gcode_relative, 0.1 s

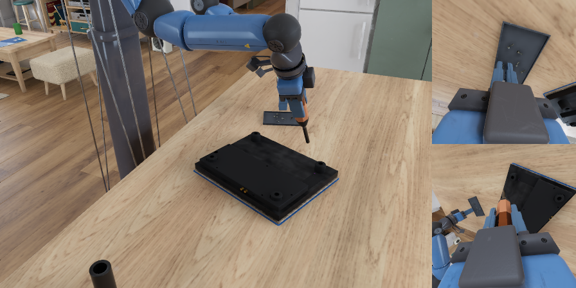R 606 -80 236, 4 46 -89, 28 -86 -43, 31. L 400 270 41, 0 0 -100, 51 -86 0, 9. Base. Camera 923 -855 638, -51 69 -52, 82 58 -4

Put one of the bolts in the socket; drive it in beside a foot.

T1 G91 G1 X-3.5 Y22.0 Z2.0 A1.4 B1.2 C-0.2 S0.0
T2 G91 G1 X0.0 Y0.0 Z0.0 A0.0 B0.0 C0.0 S9.8
